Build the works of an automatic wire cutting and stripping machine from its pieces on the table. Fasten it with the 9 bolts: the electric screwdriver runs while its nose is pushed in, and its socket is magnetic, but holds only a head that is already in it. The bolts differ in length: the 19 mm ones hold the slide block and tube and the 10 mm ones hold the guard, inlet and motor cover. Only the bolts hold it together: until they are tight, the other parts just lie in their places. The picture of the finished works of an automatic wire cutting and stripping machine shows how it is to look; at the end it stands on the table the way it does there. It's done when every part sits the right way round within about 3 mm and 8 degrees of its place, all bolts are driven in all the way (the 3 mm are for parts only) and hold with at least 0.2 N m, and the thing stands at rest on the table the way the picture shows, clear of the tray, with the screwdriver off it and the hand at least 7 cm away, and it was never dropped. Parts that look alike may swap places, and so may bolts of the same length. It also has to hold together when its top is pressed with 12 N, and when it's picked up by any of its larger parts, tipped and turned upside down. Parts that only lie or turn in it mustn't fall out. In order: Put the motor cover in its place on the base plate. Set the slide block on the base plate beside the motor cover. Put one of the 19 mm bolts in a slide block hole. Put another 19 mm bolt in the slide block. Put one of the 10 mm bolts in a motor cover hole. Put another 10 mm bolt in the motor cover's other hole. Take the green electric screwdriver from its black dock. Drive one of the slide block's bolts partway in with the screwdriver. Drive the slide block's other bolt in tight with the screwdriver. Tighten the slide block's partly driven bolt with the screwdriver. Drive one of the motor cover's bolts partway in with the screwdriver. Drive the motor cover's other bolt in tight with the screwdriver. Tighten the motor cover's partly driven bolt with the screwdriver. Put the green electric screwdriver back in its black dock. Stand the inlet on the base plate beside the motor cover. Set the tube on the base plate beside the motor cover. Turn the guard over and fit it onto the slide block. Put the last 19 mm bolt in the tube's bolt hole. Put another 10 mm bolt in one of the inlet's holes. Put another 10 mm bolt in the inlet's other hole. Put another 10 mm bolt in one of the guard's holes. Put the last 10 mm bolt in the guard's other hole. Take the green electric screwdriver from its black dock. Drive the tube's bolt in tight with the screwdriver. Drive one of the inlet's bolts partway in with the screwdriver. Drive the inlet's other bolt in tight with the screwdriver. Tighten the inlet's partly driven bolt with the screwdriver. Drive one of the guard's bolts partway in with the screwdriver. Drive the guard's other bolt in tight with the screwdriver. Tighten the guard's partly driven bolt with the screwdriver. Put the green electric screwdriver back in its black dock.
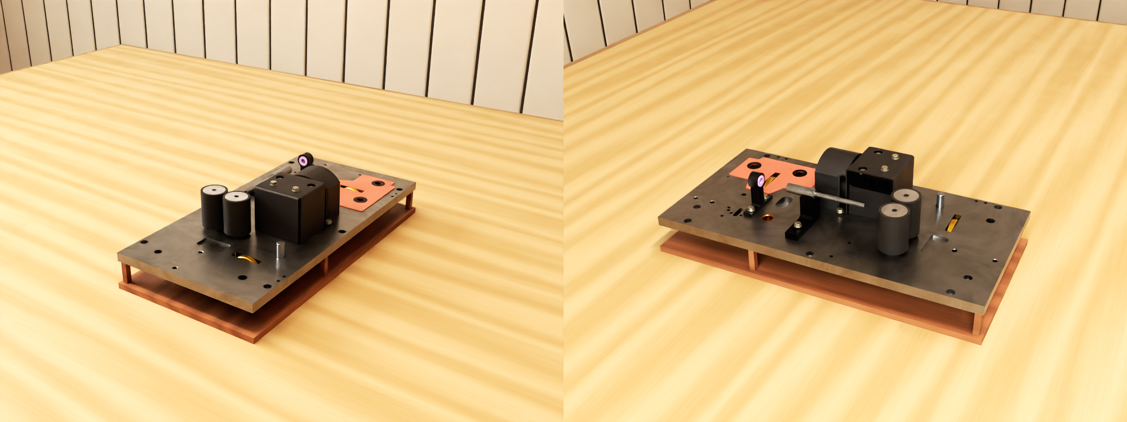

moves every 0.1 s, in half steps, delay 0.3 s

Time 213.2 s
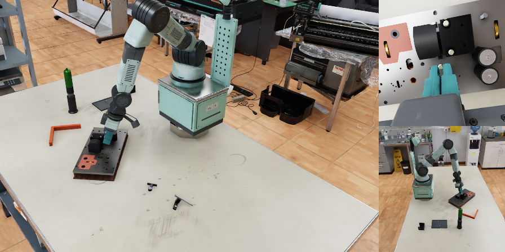C533 R426717547469595502503499600006e473583551

hold
R500502500
hold
hold
hold
hold
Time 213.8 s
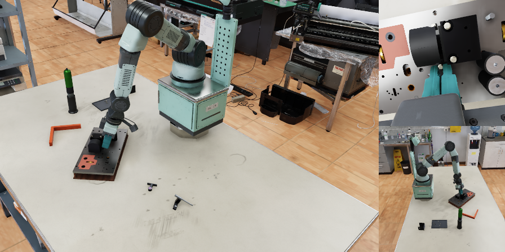C533 R425721547469595501503500600006e468587551

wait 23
R498502499
R498506499
R498510499
R498508499
R498506499
R500504500
R499504502
R499504502
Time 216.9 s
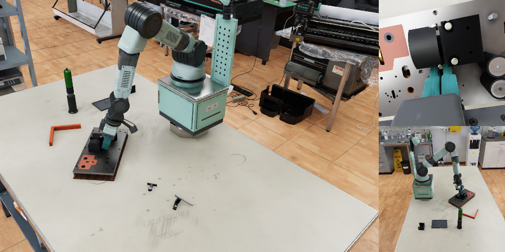C533 R424722547469595501503500600006e467588550

R500500500
hold
hold
hold
hold
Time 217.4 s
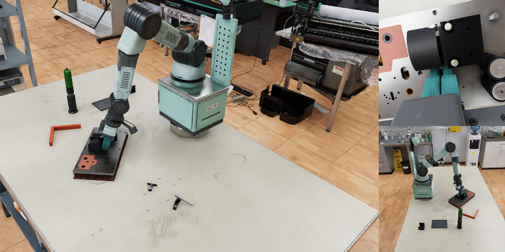C533 R424723547469595501503500600006e466589550

hold
hold
hold
hold
hold
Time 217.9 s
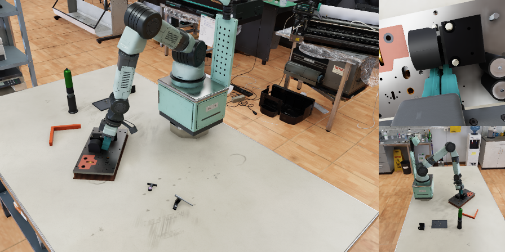C533 R424723547469595501503500600006e466589550

hold
R502500501
hold
R499498502
hold
